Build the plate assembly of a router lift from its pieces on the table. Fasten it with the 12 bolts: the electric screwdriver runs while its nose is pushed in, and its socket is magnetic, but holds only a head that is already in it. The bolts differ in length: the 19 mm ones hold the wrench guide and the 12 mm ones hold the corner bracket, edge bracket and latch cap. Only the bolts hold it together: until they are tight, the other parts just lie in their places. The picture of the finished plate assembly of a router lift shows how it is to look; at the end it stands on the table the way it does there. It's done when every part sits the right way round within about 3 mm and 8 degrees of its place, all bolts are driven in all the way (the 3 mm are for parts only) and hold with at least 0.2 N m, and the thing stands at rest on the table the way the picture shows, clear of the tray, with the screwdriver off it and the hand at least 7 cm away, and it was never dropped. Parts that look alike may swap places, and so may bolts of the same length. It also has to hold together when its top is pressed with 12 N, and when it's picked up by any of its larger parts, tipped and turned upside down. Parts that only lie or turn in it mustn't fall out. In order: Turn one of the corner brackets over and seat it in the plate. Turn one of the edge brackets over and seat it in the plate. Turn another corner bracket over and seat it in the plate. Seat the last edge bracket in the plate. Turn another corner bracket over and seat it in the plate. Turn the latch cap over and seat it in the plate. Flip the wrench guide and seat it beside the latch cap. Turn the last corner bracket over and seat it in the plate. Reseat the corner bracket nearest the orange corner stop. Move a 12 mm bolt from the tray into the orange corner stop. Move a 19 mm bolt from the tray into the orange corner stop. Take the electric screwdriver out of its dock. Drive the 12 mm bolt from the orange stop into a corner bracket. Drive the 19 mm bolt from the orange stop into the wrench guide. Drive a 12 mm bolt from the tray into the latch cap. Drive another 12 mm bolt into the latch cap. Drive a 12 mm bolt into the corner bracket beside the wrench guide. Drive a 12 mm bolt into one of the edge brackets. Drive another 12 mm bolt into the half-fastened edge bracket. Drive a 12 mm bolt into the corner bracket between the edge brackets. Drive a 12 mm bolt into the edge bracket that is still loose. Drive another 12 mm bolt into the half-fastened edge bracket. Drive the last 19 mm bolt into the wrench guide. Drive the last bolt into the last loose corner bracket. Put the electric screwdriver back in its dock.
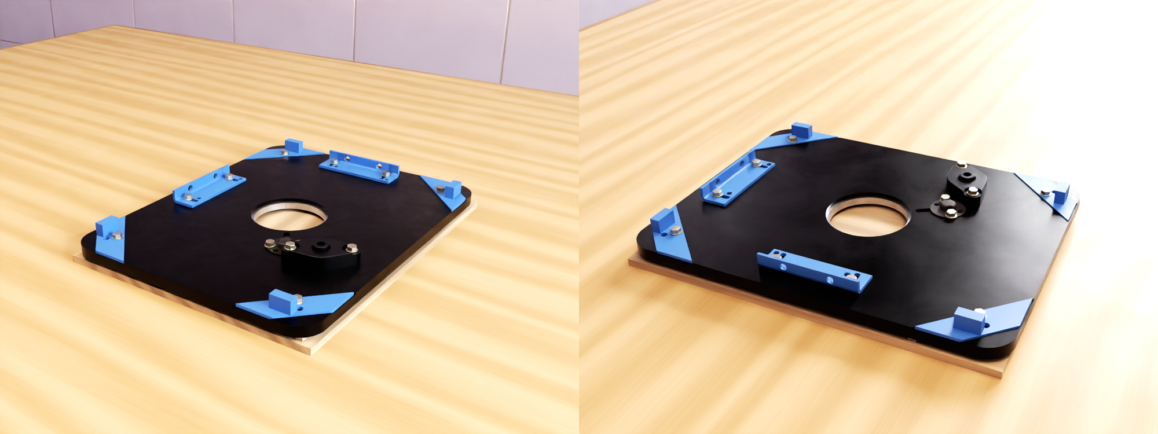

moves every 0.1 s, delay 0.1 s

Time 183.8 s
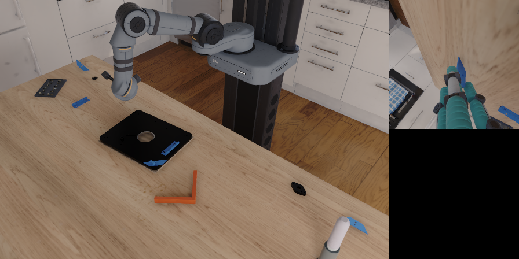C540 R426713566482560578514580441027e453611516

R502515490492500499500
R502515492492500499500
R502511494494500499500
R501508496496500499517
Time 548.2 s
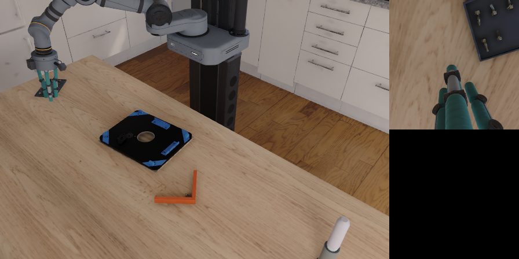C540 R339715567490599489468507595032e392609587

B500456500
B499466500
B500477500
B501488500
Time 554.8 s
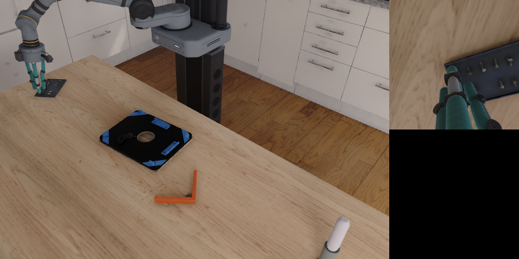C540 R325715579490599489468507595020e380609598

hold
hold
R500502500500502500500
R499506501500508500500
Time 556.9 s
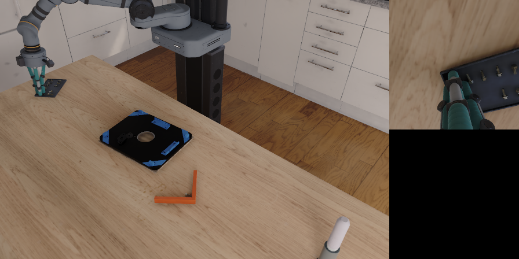C540 R324721580491599490468507595009e378614599

hold
hold
R500500499500500500497
R500498499
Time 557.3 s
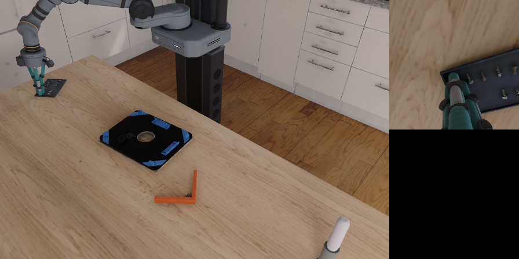C540 R324721580491599490468507595007e378614599

R500495500
R500492500
R500492500
R500493500
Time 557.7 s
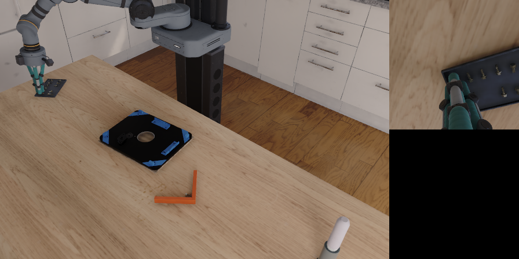C540 R324719580490599490468507595006e378612599

hold
hold
hold
hold
hold
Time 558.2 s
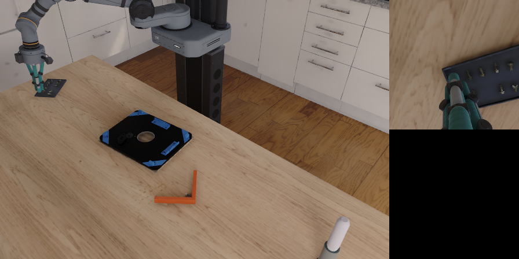C540 R324717580491599490468507595006e379611599

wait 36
R502499499
R506497496
R513495490500499500500
R522492483
R529489478501499499500
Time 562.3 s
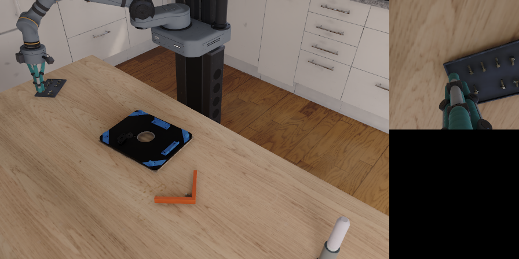C540 R328716577491599489467507594006e382606596

R535486473502499498500
R540485469502498498500
R542484468
R542486469501498498500
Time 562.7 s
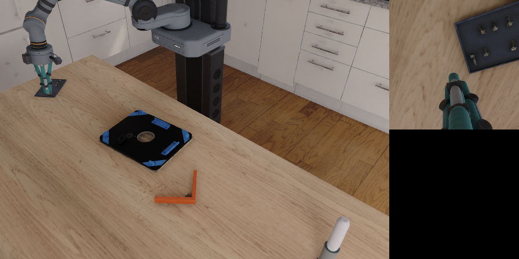C540 R343710565492599491466506594006e393596586

R542489468501498498500
R542492467502498498500
R542495467502498498500
R542498466
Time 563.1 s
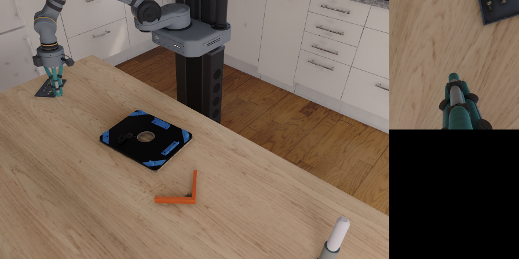C540 R361705551494600492463505593006e404590576

R542500466501498499500
R542500465502498499500
R543500466502498499500
R542500467501498499500
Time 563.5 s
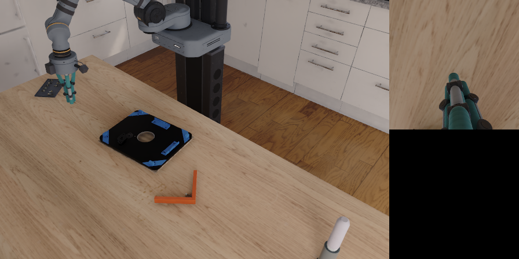C540 R379705536495600494461503592006e416588565

R542500468501498499500
R542500468501498500500
R542501467501498500500
R542501466501498500500
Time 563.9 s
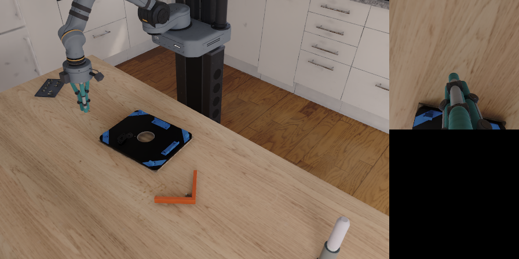C540 R397705522495600496458502591006e428588555

R541501466501498500500
R542501465501498500500
R543503466501498500500
R542504467501498501500
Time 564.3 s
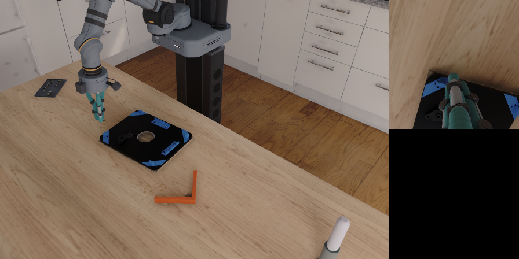C540 R415706507495600498456500590006e441591545

R542506468501498501500
R542507467
R543507467500498501500
R541506470500498501500
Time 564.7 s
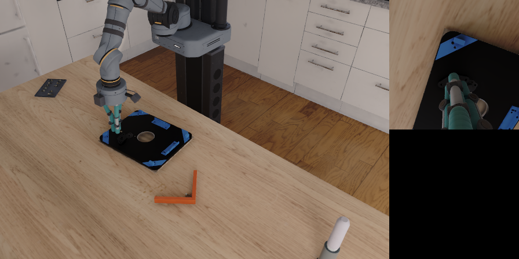C540 R433708493494600499454498589006e454597535

R537505474500498501500
R528504479
R519504485500499500500
R511503491
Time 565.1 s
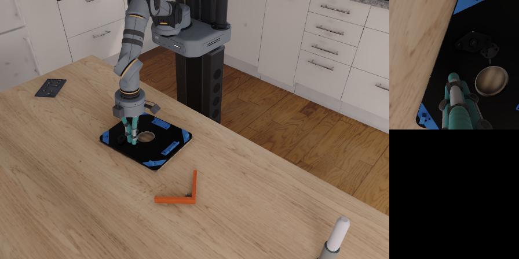C540 R448710482493600500452496588006e463603530

R505501496
hold
hold
hold
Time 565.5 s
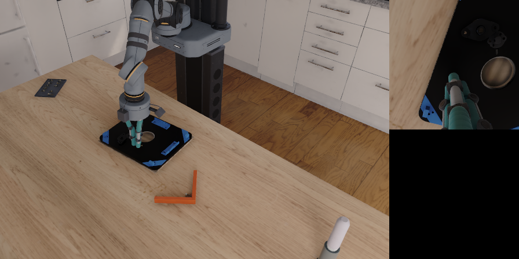C540 R450711481493600500452496587006e463604529

hold
B500503500
B500511500
B500524500
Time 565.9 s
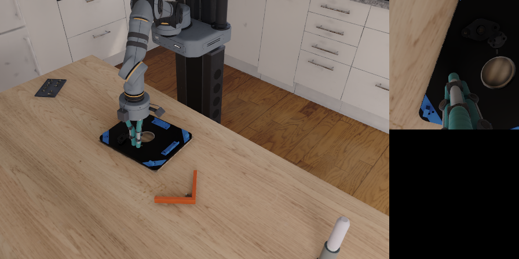C540 R450711480493600500452497588006e464604528

R501501498501500501500 B500538500
B499549501
B499557501
B500561501
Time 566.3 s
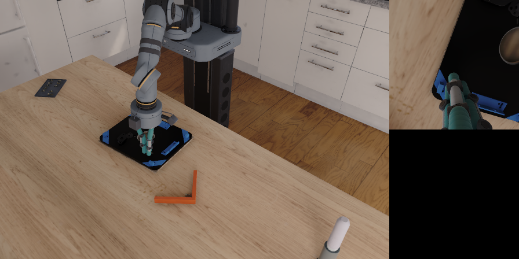C540 R466711467492600500452496587006e479604515

B500564500
B500561500
R500500501 B500558500
B500550501
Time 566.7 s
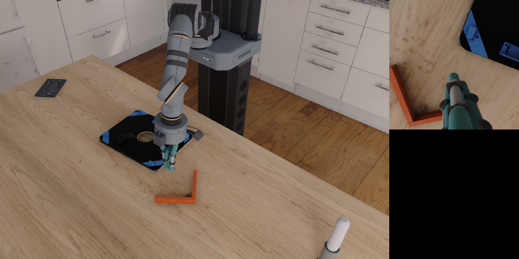C540 R486711448492600501452496587006e499604497

B500540501
B500528500
B500515500
hold
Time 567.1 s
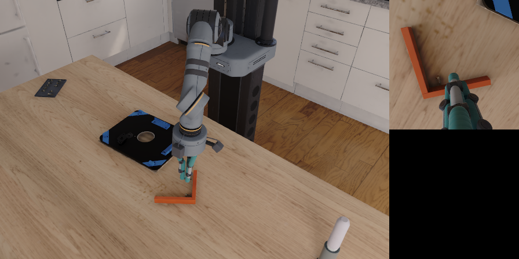C540 R496711439492600501451495587006e509604487

hold
hold
hold
hold
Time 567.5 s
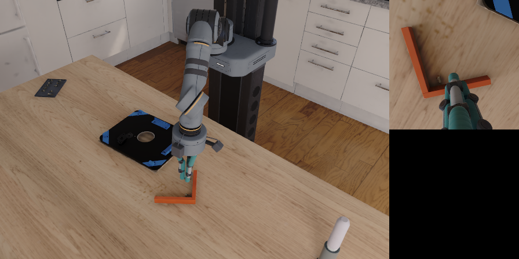C540 R495711440492600501451496587006e509604488

hold
hold
hold
hold
hold
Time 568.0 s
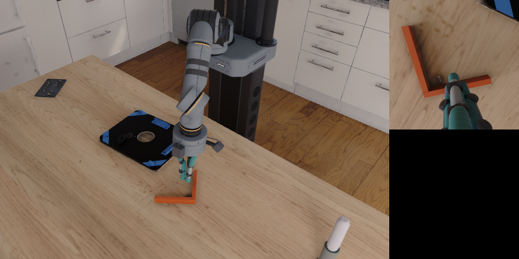C540 R495711440492600501451496587006e509604488

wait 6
R500502500
R500506500
R499512499
R499517499
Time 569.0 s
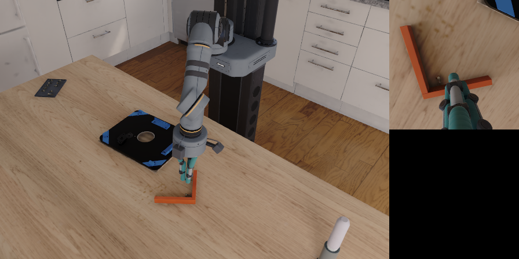C540 R495714440492600501451496587006e509606487

R499518499
R500516499499500500500
R500512499
R500507499
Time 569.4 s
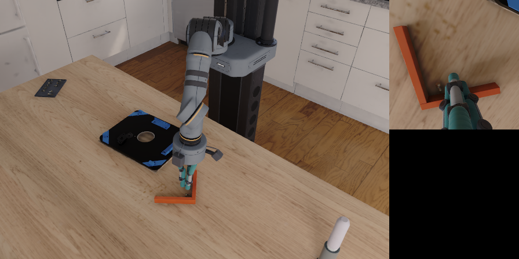C540 R495720439492600500451496587006e509610485

R500504499
R500502500500500500505
hold
hold
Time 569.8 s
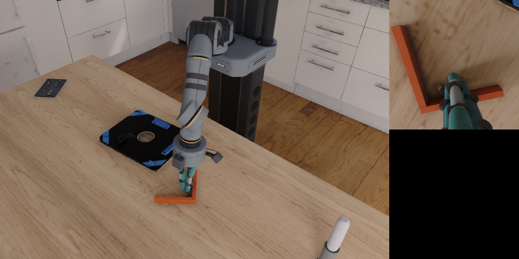C540 R495722439492600500451496587012e509611485

hold
hold
R500499500
R500497500
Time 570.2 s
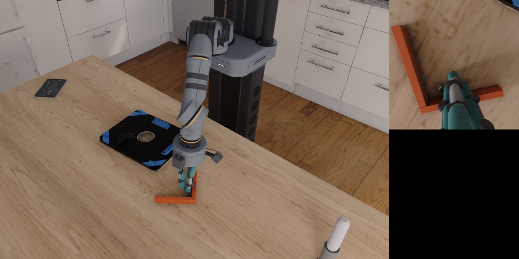C540 R495721439492600500451496587012e509611485

R500494500
R500490500
R500488500
R500489500
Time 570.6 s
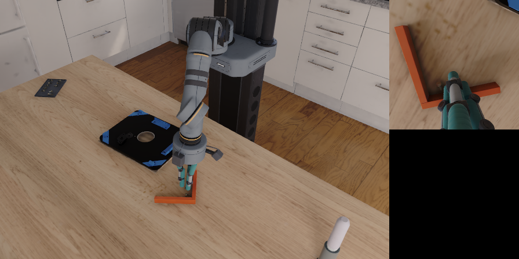C540 R495717439492600500451496587011e509609486

R500493500
hold
R500499500
hold
hold
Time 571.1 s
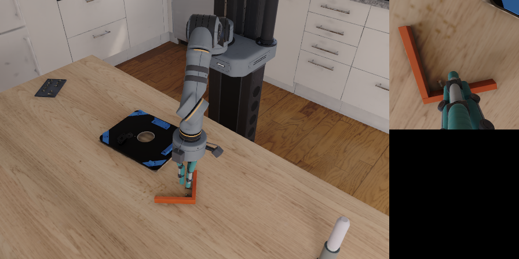C540 R495716439492600500451496587011e509607486

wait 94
R501500500500500499540
R502498499500498497540
R503496498499495494540
R507492497498491490540
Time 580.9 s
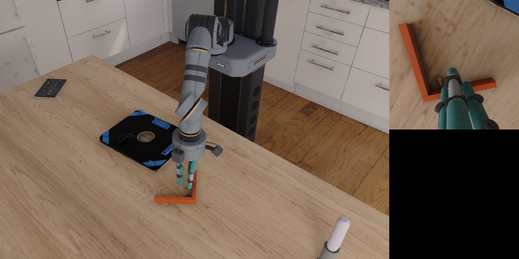C540 R496715439495600500449498586027e508607486

R511490496498487486540
R514487495496484482500
R515485494493481479500
R516483494490480478500
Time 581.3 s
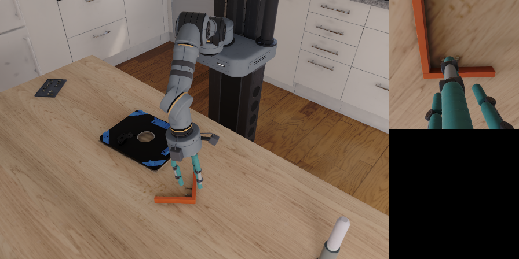C540 R501709437521598495432518571068e498606489

R517483494488481478500
R518482494486482479500
R518481494483482479500
R517481494481484480500
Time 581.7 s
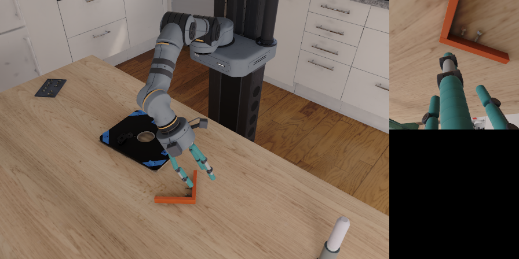C540 R508703434548587488426547547072e490608491

R515481494479485480500
R516481494477486481500
R516481493475488482500
R516482494474490484500
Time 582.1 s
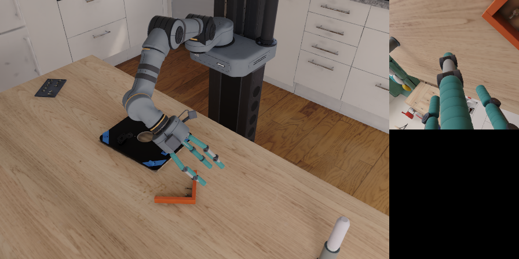C540 R515695432572565477436576511072e480612493

R515482494474492485500
R513483495476494487500
R510487496479496490500
R508491497485497493500
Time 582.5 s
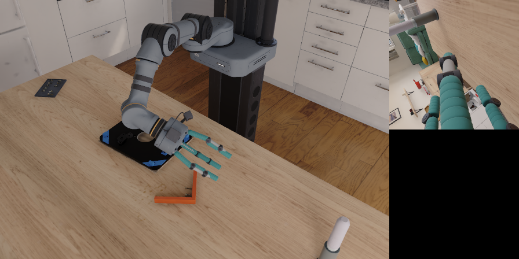C540 R521687429586539467452584475072e475618494

R505494498490499495500
R503496499495500497500
R501499500
hold
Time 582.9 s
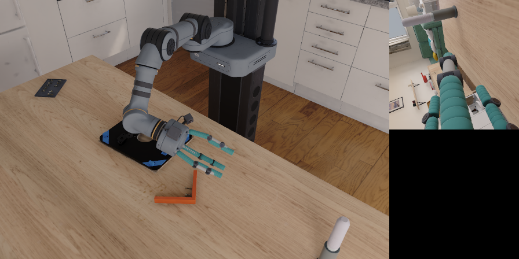C540 R523685428588529464458583463072e474621494

hold
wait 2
B500505500
B500516500
B500529500
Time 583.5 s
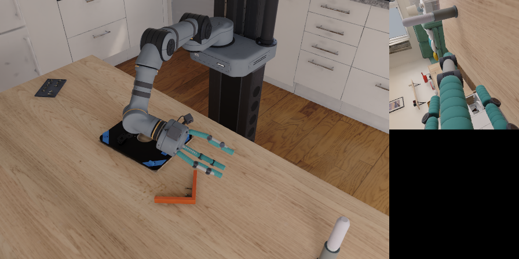C540 R523685428589529464458583463072e474622493

B500540500
B500550499
B500557499
B500562499
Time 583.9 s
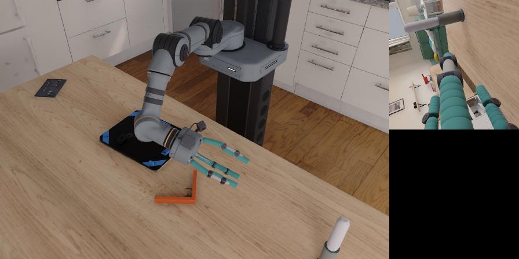C540 R537685415588529464458583463072e491622478

B500564500
B500565500
B500563499
B500559499
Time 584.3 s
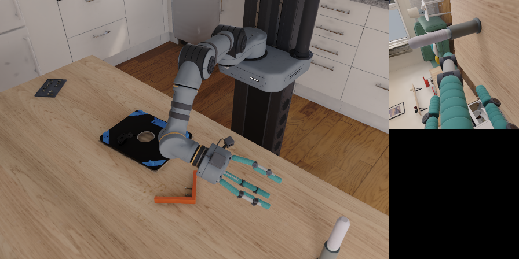C540 R555685398588529464457583463072e506622464

B500551500
B500542500
B500532499
B500520499
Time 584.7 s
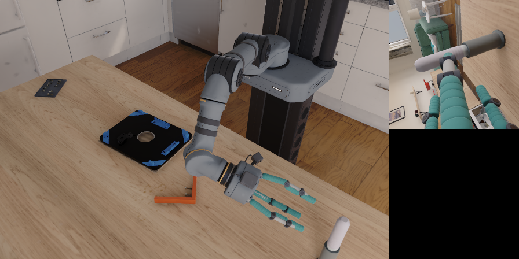C540 R572685383588530464457583464072e523622449

B500508500
hold
hold
hold
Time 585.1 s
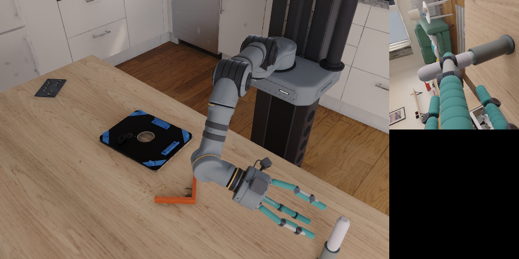C540 R575685380588529463457583464072e526622445

hold
hold
hold
hold
hold
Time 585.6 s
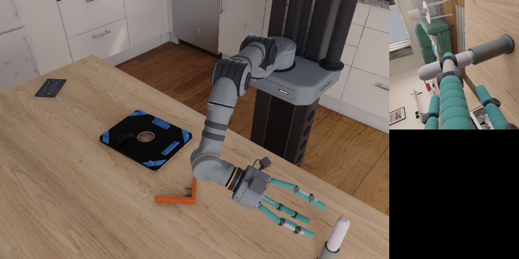C540 R575685380588529463457583464072e527622445

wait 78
R503501499
R506502498
R511503495
R515503493
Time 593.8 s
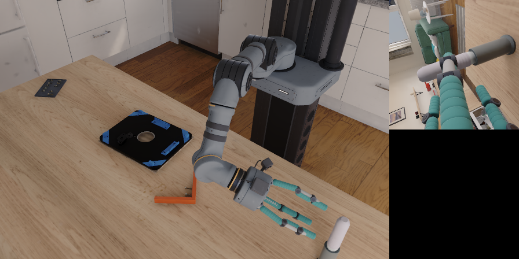C540 R577686379588529463457583464072e527622445

R519505492
R521506491
R521507491
R519507492500500500500
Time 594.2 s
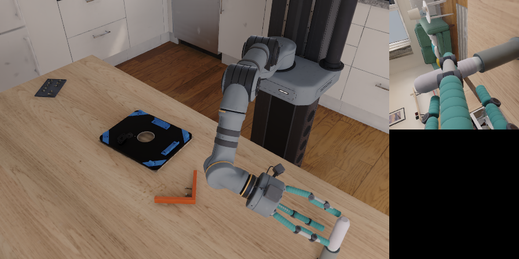C540 R585688375589529464458583463072e533624442

R516505494
R511503495
R507502497
R504502498
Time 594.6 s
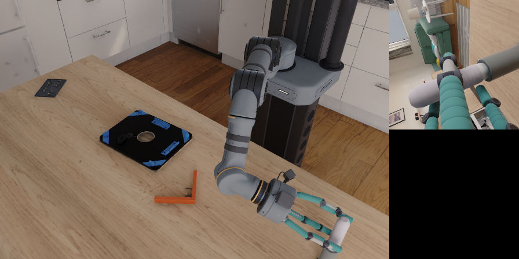C540 R592690373589529464458583463072e538626439

R502501499
hold
hold
R500500500500500500460
R500500500500500500460
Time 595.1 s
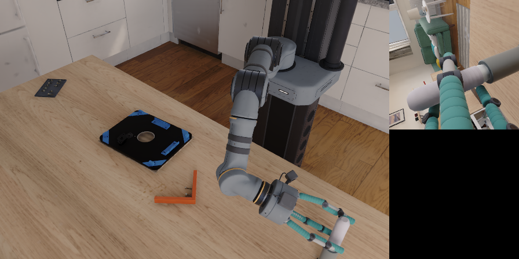C540 R592690372589529464458583463072e538626439

R500500500500500500460
hold
hold
hold
